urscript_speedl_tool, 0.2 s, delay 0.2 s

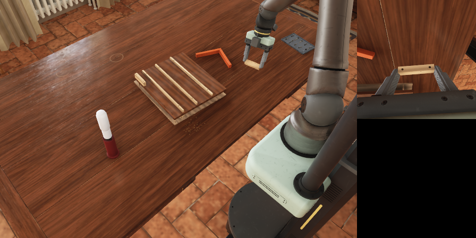R 324 864 1031, -14 95 -29, 75 -9 -66, 70. Base. Camera 963, 0 77 63, 100 0 0

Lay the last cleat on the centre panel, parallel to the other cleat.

speedl(in_tool([-0.215, -0.050, 0.022, -0.02, 0.50, 0.15]), a=5)
rq_move(116)
set_base([0.000, 0.000, 0.00])
